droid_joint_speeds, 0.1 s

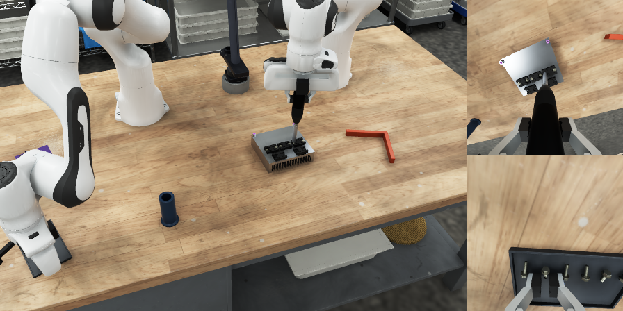R joints -22 41 -10 110 13 30 -154, 578 -687 17, 0 0 -100, -92 -40 0, 9. L joints 18 -4 24 144 1 39 21, 410 52 212, 4 -1 -100, 34 94 1, 34. Camera 1307 -427 917, -70 22 -68, 30 95 0

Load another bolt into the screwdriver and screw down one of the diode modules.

[0.00, 0.02, 0.00, -0.01, 0.00, 0.00, 0.01, 0.88, 0.00, 0.00, 0.00, 0.00, 0.00, 0.00, 0.00, 1.00]
